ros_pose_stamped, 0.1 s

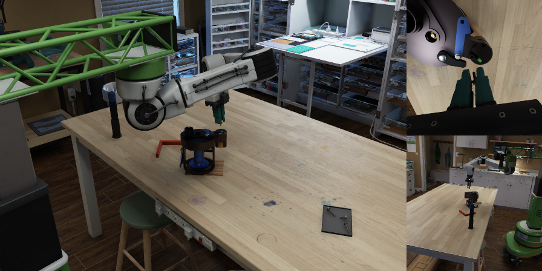R 785 119 219, 6 -9 -99, 99 9 5, 11. Base. Camera -337 -894 896, 64 63 -44, 69 -72 -2
pose: {position: {x: 0.7847, y: 0.1188, z: 0.2190}, orientation: {x: 0.675, y: 0.735, z: -0.014, w: 0.053}}
gripper: {position: 0.0107}
base: {forward: 0.0000, left: 0.0000, turn_left: 0.000}

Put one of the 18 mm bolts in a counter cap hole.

pose: {position: {x: 0.7844, y: 0.1268, z: 0.2047}, orientation: {x: 0.661, y: 0.749, z: -0.012, w: 0.047}}
gripper: {position: 0.0000}
